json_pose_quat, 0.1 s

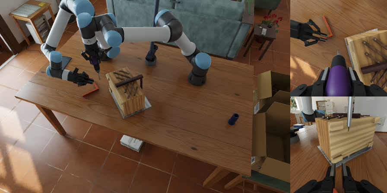R 464 -312 121, -22 94 -25, 97 22 -1, 12. L 470 -214 353, 0 0 -100, -50 87 0, 35. Camera 1204 375 1169, -57 -20 -80, -34 94 0
{"right": {"position": [0.464, -0.312, 0.121], "rotation": [0.484, -0.495, -0.615, -0.378], "gripper": 0.012}, "left": {"position": [0.470, -0.214, 0.353], "rotation": [0.000, 0.260, -0.966, 0.001], "gripper": 0.035}}

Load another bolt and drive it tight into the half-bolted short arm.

{"right": {"position": [0.451, -0.361, 0.119], "rotation": [0.433, -0.533, -0.644, -0.337]}, "left": {"position": [0.467, -0.193, 0.391], "rotation": [0.001, 0.260, -0.966, 0.000], "gripper": 0.026}}
